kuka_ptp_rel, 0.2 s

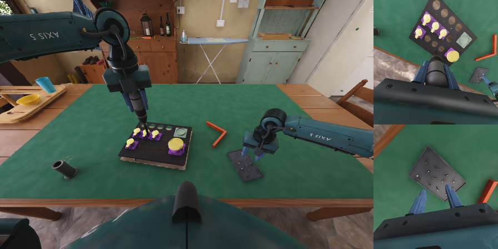R joints 71 62 -88 111 -104 79 -108, 408 -278 58, 0 0 -100, 37 93 0, 46. L joints 116 39 -101 101 -70 91 -105, 448 159 291, 1 -1 -100, 26 -97 1, 35. Torso joints 363. Base. Head 0 44. Camera 112 0 535, 72 0 -70, 0 -100 0

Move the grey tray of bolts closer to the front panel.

R: PTP_REL {A1 0.02, A2 0.47, A3 1.32, A4 -0.25, A5 0.68, A6 0.99, A7 10.44}
R: GRIP(9.5)
L: GRIP(25.5)
